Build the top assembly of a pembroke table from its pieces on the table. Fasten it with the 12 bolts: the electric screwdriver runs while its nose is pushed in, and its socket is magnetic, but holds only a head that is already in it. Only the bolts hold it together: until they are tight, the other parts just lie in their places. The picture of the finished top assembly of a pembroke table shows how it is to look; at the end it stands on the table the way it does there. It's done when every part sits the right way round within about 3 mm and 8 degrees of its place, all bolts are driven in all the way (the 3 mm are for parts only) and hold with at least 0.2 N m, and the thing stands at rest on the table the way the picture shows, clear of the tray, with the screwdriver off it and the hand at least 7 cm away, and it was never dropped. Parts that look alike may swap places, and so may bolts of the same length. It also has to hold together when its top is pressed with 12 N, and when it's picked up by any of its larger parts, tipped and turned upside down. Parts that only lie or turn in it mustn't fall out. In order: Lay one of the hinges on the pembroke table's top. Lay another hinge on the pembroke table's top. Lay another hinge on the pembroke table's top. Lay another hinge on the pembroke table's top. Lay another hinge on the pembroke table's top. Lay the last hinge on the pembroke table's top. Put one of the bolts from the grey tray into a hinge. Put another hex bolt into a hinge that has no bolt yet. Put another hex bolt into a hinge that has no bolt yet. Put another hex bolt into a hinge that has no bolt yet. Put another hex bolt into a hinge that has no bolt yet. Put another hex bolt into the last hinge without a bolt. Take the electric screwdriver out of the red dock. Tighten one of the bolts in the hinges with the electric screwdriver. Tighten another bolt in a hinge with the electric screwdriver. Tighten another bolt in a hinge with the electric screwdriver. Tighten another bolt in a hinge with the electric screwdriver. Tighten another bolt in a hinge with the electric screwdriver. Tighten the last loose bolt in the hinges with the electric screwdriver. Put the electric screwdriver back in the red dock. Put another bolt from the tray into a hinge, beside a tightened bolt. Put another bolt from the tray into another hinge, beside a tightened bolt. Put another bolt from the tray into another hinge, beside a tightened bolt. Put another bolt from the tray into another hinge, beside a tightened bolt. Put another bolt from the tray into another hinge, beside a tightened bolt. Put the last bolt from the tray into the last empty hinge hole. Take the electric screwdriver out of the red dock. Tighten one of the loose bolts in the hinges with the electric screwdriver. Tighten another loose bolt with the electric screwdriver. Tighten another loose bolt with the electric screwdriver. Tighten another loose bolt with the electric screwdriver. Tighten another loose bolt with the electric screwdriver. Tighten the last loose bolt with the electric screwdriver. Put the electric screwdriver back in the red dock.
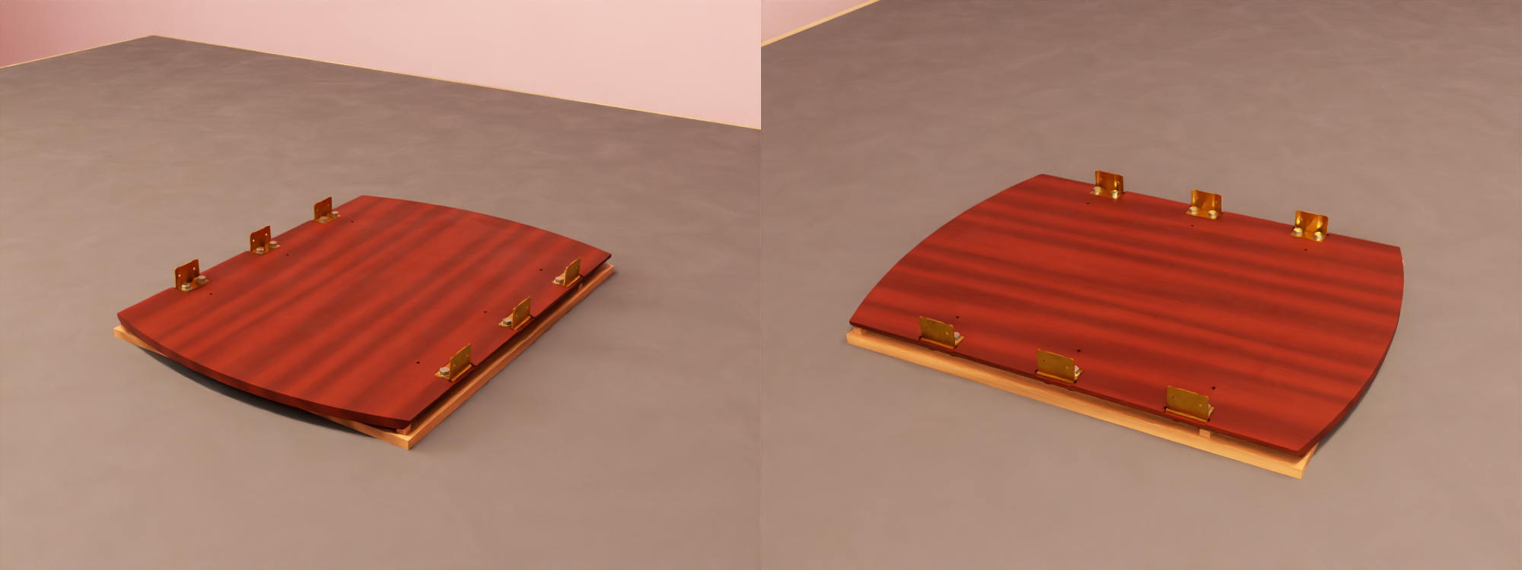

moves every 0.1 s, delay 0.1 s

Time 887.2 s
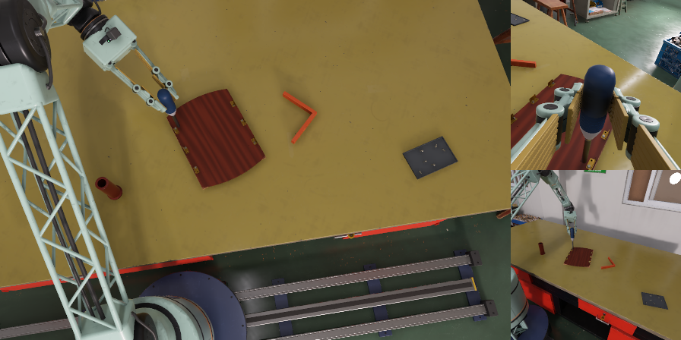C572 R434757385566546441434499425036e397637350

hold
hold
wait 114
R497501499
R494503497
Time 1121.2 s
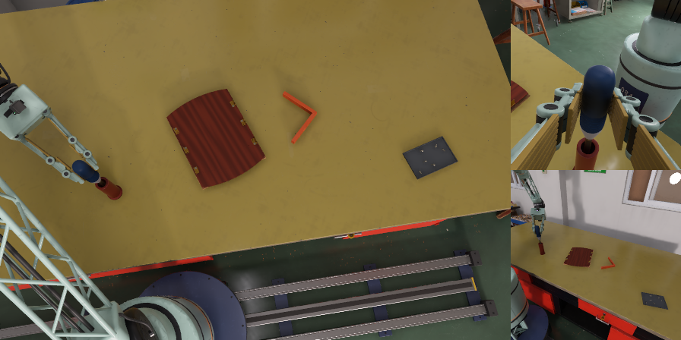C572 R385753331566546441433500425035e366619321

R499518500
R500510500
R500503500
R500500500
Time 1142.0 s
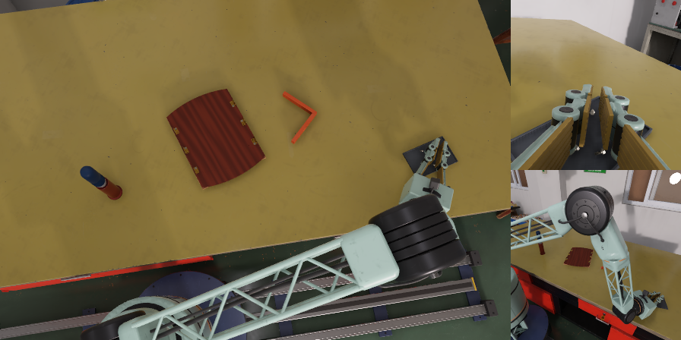C572 R642800362543527586590500456011e564668273

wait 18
R499501500
R499503501
R499504501
R500505501
R500504500
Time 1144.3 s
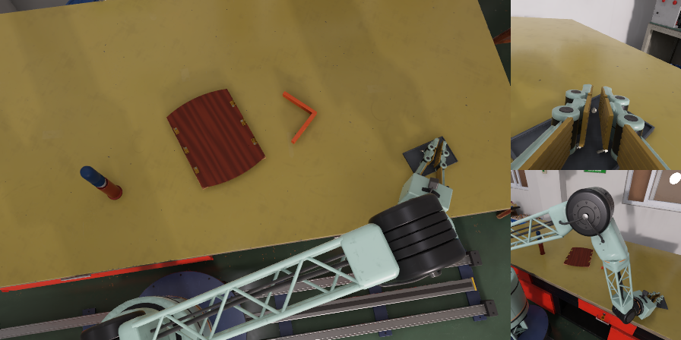C572 R642801362543527586590500456011e564669274

R500503500500500500489
hold
R500501500
hold
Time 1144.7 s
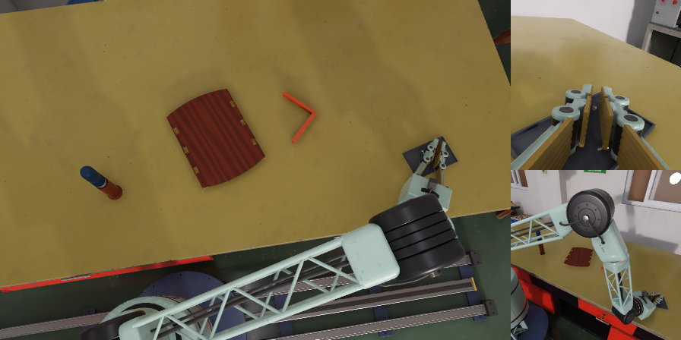C572 R642802362543527586590500456007e564670274

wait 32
R500500500
R500498500
R500495500
R499491500
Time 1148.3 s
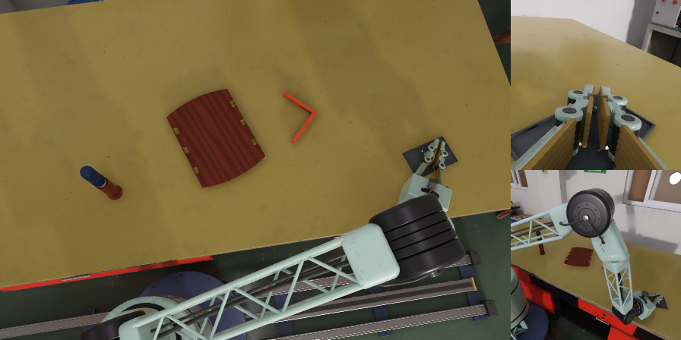C572 R642802362543527586590500456006e564669274

R496489499499499499500
R489492499496496497500
R482495498494493495500
R475498498492490494500
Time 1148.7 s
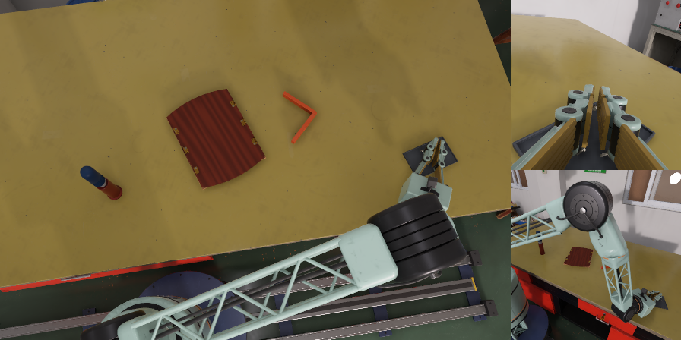C572 R638798362540529587591494460006e562664273

R469499498490487492500
R467498499489485491500
R467498497489485492500
R468497496490485492500
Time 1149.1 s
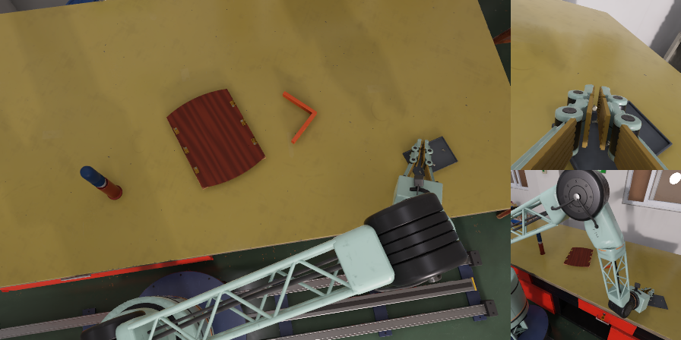C572 R626797361531536588595479476006e559658272

R468497496490484491500
R468498498491484491500
R468498499491484491500
R468499498491484491500
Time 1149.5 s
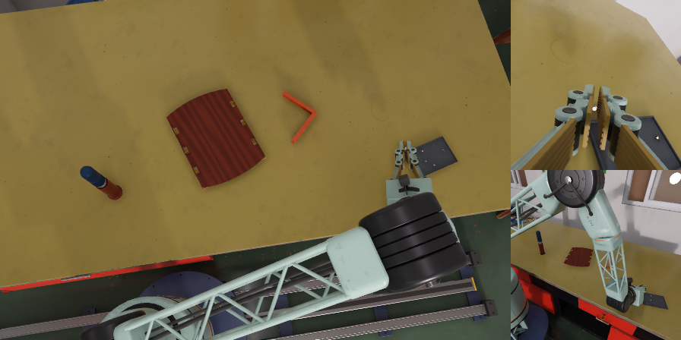C572 R613796359519545587593464498006e555650270

R469500497491484491500
R470500497492484491500
R470500498492483491500
R470499497493483490500
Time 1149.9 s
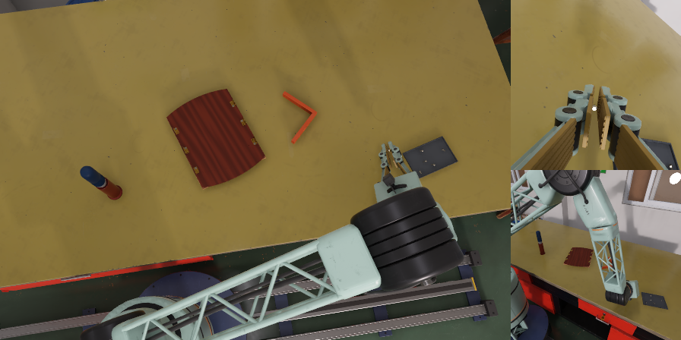C572 R600796358507553585585452523006e550644270

R471500496493484490500
R472500496493484491500
R471499496493483491500
R471500497493483491500
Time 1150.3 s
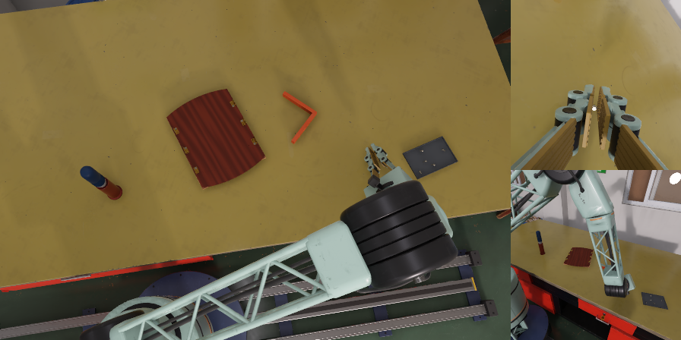C572 R588796357497560580570444545006e546638271

R471500497494483491500
R472500498494483491500
R473500497495483491500
R473500498495483491500
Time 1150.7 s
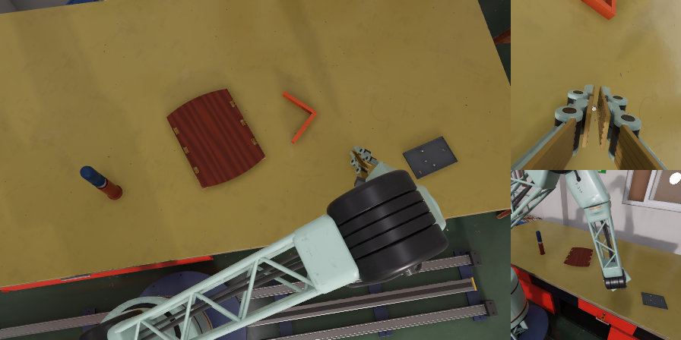C572 R575796355488568572545439565006e539632273

R474499497495483491500
R473499497495483491500
R473499497496482491500
R473499497496482491500
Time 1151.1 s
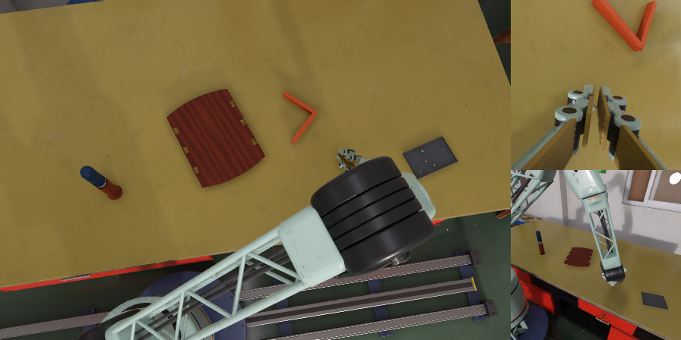C572 R565796354482573565523438575006e535628276

R474500497496482492500
R474500497496483492500
R475500496496483492500
R475499496496482492500
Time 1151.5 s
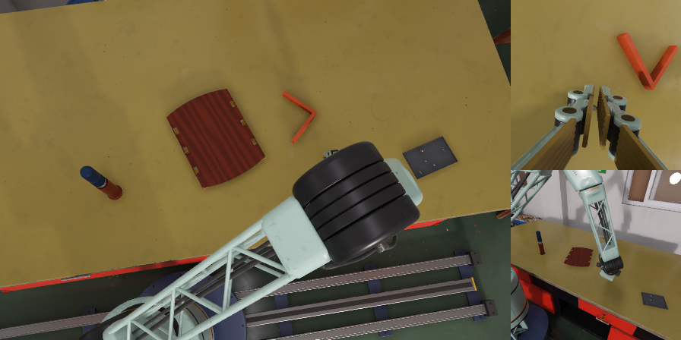C572 R554795353477579557495441580006e528623279

R475500497497482492500
R476499497497482492500
R476499497497482492500
R476500497497483493500
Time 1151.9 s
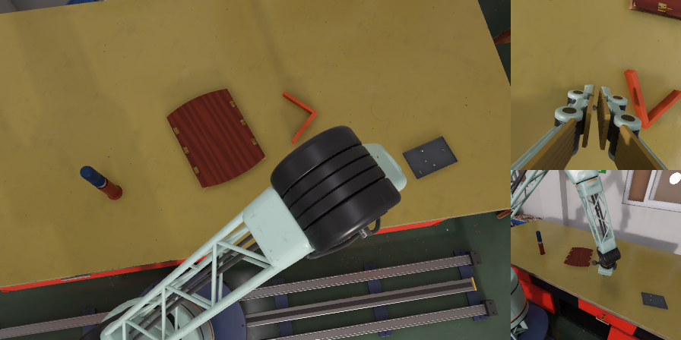C572 R544795351474584548467446578006e522619282

R476501497497482493500
R477500497498482493500
R477499497498482493500
R477500497498482493500
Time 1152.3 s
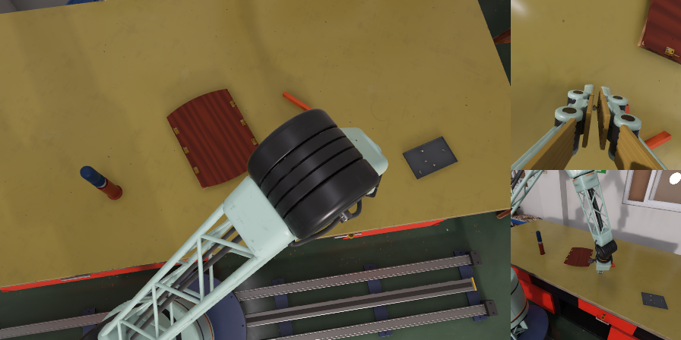C572 R534795350473588538443453567006e515616286

R478500497498482493500
R478499497498482494500
R478498497498482494500
R478499498498482494500
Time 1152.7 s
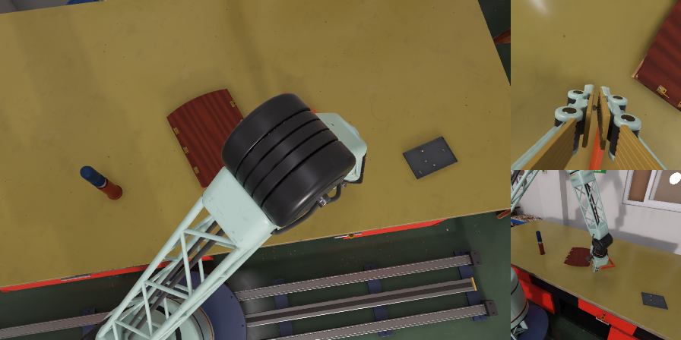C572 R525795348473592530423461550006e508612289

R478499498499481494500
R479499497499481494500
R479498497499482495500
R479499498499482495500
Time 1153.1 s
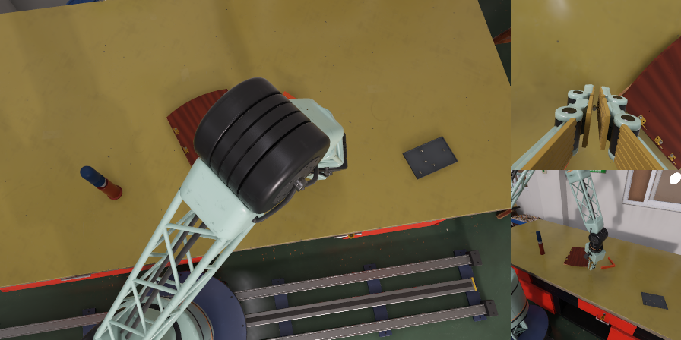C572 R516794347475594521409470528006e500609293

R480500498499481495500
R480499497499481495500
R480498497499482495500
R480498498499482495500
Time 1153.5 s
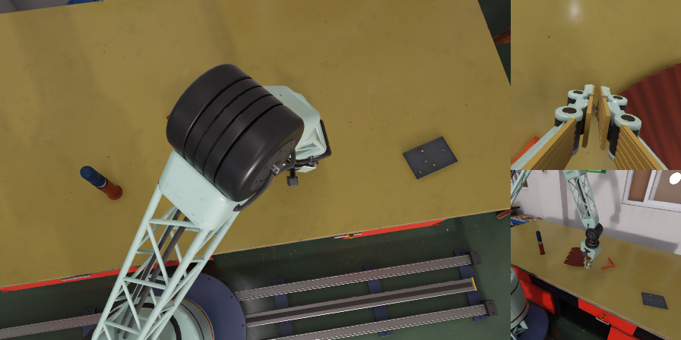C572 R508794346478596514403477502006e493607296

R480499499499481495500
R479499498500481496500
R479499498500482496500
R480499499500482496500
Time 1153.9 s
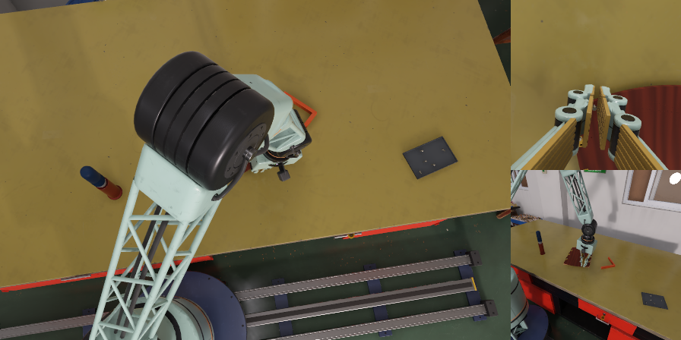C572 R499793346482598508404484475006e484604298

R479499500500481497500
R480499499500481497500
R481500500500481497500
R480500500500481497500
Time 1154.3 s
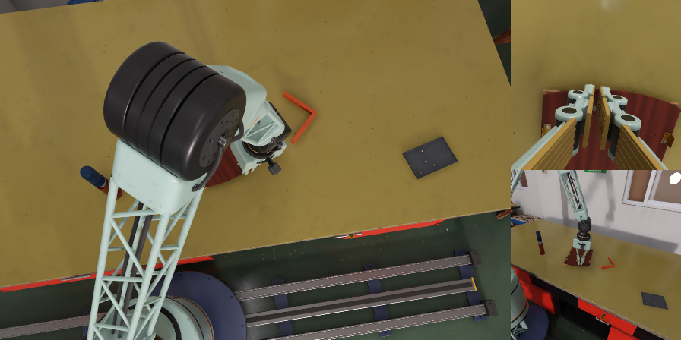C572 R491793346486599504414490450006e477602300

R480500500500481497500
R479499499500482497500
R480499500500483497500
R487499500500488498500
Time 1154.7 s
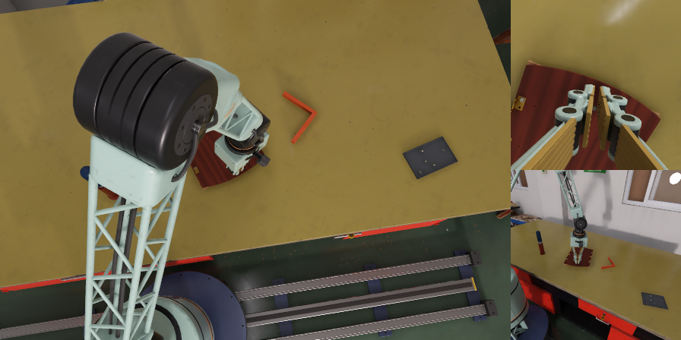C572 R482793346490600501430494429006e469601303

hold
R500500499
hold
hold
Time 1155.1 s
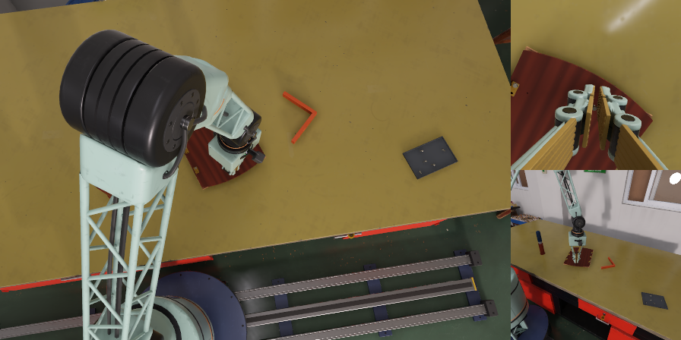C572 R480793345491600500436494423006e466600303

hold
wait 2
R495500500500496499500
R487499500501488498500
R480499500501483497500
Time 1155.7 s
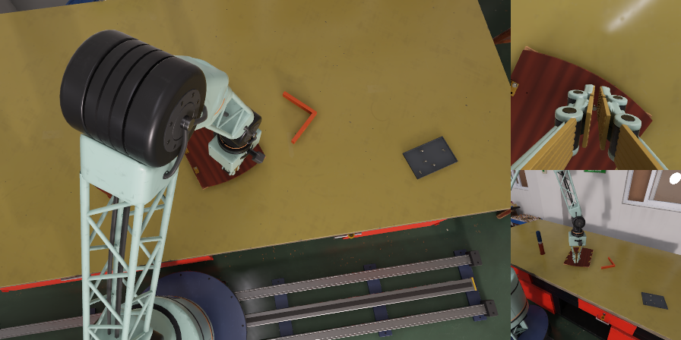C572 R479793345491600500437495422006e465600303

R479499500501481496500
R479499500500481497500
R479498500500481498500
R479499500500481499500
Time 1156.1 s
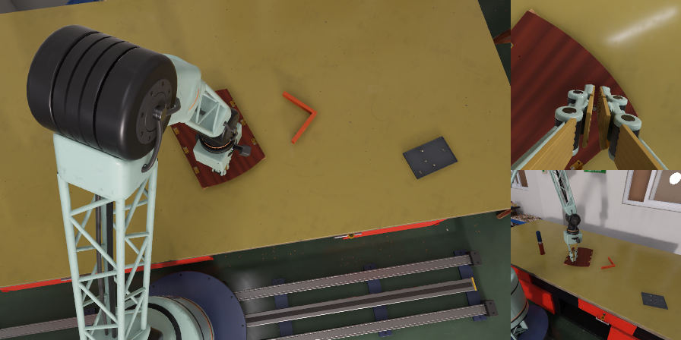C572 R471792345497600499460498408006e457598304

R479500500500481499500
R480500500501482499500
R481499500501483499500
R484501500501486499500
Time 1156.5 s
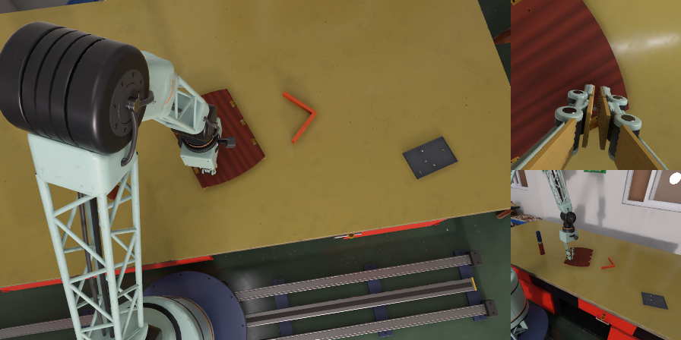C572 R462792346500600499487499401006e450597305

R488505500500490500500
R492508500500495500500
R495511500
R497510499
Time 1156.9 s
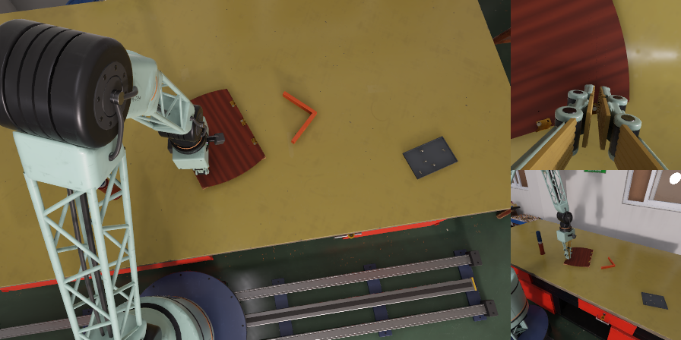C572 R457794346502600500502500400006e446598307

R499507500
R499503500
hold
hold
